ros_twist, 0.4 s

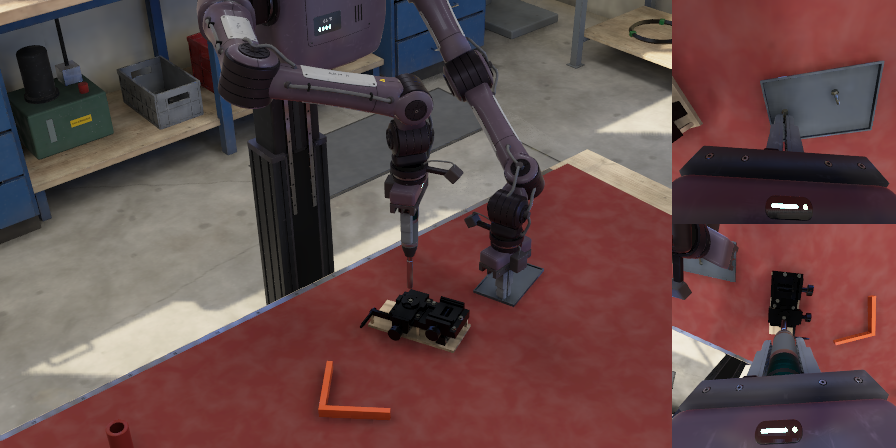R 471 -99 234, 0 0 -100, 58 -82 0, 34. L 527 110 16, 0 1 -100, -8 100 1, 3. Base. Camera 1619 -1061 1263, -68 47 -56, 59 80 -5

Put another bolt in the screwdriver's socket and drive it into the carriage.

right_twist: {linear: {x: 0.000, y: 0.000, z: 0.000}, angular: {x: 0.00, y: 0.00, z: 0.00}}
right_gripper: {position: 0.000}
left_twist: {linear: {x: -0.005, y: -0.002, z: 0.016}, angular: {x: -0.05, y: -0.03, z: 0.05}}
left_gripper: {position: 0.000}
cmd_vel: {linear: {x: 0.000, y: 0.000}, angular: {z: 0.000}}
